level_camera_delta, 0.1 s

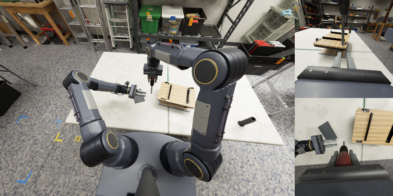R 34 505 451, 0 100 0, 99 0 -10, 35. L -23 671 452, 97 19 -12, -13 2 -99, 17. Base. Camera 800, 0 85 52, 100 0 0

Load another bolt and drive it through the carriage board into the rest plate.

R544496505500500500466 L484515502511509525503 B500500500
